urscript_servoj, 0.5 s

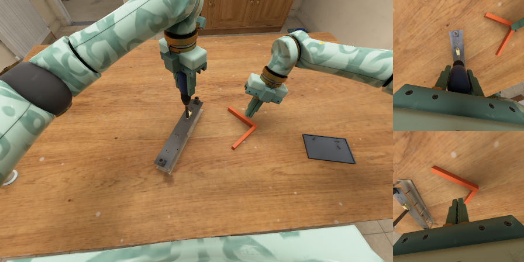R joints 92 47 -94 90 -103 90 27, 509 -216 77, -18 29 -94, -27 -93 -23, 2. L joints 89 5 -67 79 126 -139 74, 527 -4 192, 0 0 -100, -74 -68 0, 37. Torso joints 254. Base. Camera 171 -6 514, 54 -5 -84, -8 -100 0
servoj([1.6028, 0.8171, -1.6371, 1.5657, -1.8046, 1.5749, 0.4759]) # right
rq_move(251) # right
servoj([1.5595, 0.0873, -1.1716, 1.3714, 2.2070, -2.4267, 1.2927]) # left
rq_move(170) # left
set_torso([0.254])
set_base([0.000, 0.000, 0.0000])

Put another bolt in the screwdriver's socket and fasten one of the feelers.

servoj([1.5920, 0.5262, -1.5772, 1.2396, -1.7148, 1.6302, 0.8052]) # right
rq_move(254) # right
servoj([1.5428, 0.0897, -1.1655, 1.3740, 2.1855, -2.4209, 1.2817]) # left
rq_move(193) # left
